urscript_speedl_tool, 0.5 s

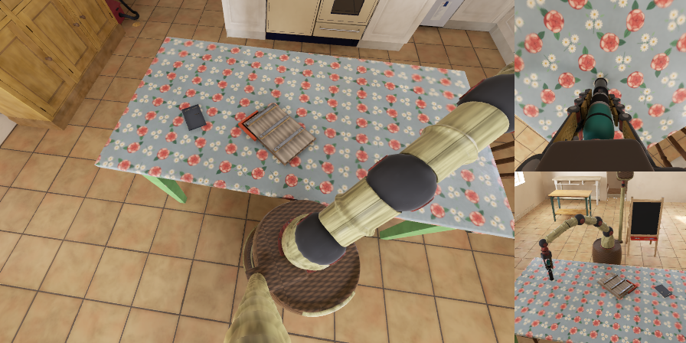R 771 703 500, -1 100 0, 75 1 66, 34. Base. Camera 1624, 0 91 40, 100 0 0

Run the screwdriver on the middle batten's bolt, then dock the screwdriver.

speedl(in_tool([-0.001, 0.000, 0.027, 0.00, 0.00, 0.00]), a=5)
rq_move(253)
set_base([0.000, 0.000, 0.000])
